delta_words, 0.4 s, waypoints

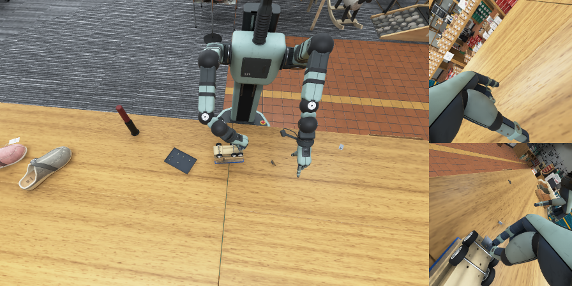R 114 868 469, 3 100 -1, 100 -3 -3, 0, tips 13 32 104, 14 45 105, 5 37 54, -9 36 48. L 350 836 354, 0 100 0, -5 0 100, 61, tips 12 11 103, 13 -89 104, 5 -37 62, -8 -34 55. Base. Camera 983, -1 87 49, 100 1 0

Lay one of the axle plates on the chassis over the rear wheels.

R down 7 tipaway 0 open 1t500506498i501495498m500500500r500499501 L right 0 close 1t500500500i500500500m500500500r500500500 B500500500
